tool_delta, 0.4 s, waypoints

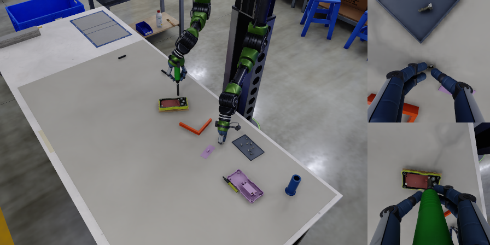R -40 1050 1337, 2 100 0, 95 -2 32, 21, tips 0 -19 145, 12 18 146, -12 20 147. L 196 1214 1020, 0 100 0, -29 0 -96, 8, tips 0 13 146, 12 -12 147, -12 -12 147. Base. Camera 1995, 0 73 69, 100 0 0

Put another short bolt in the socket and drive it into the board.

R500500499500500500485t500510497i500496499m500489497 L500500503500500500499i500501500m500501500 B500500500
